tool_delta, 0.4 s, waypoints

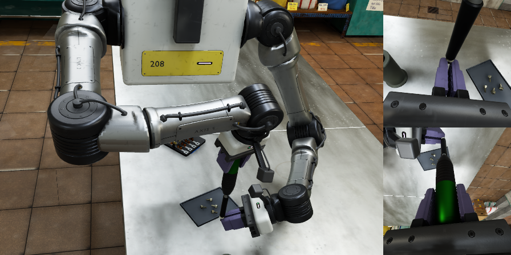R 138 567 677, -15 96 23, -85 0 -53, 31. L 156 762 674, -91 41 -5, -6 0 100, 4. Base. Camera 867, 5 58 81, 100 -9 0

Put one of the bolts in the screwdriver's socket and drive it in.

R500499504501500500469 L499500500500500500496 B500500500
